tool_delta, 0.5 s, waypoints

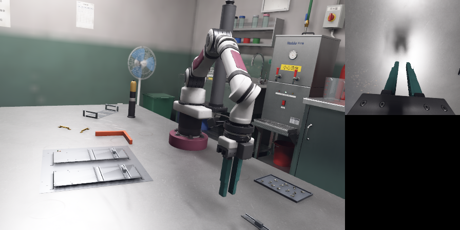R 168 312 598, -1 100 1, 85 0 52, 20. Camera 376, 2 22 98, 100 -10 0

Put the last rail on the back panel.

R427541516499499496500
